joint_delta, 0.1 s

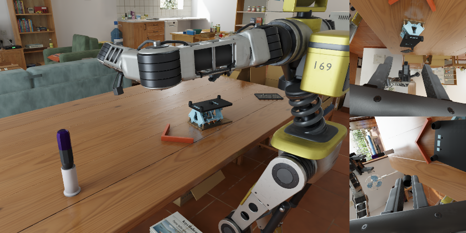R joints 72 56 -85 113 -56 40 32, 398 -51 227, 1 86 -51, -1 -51 -86, 15. L joints 68 79 -73 96 -38 75 -95, 403 275 260, 0 -83 -56, 98 -11 17, 54. Torso joints 426. Base. Camera -296 889 520, 65 -66 -38, -71 -70 1

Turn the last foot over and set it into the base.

R560502450518411539592495 L522522516458421581472500 B500500500
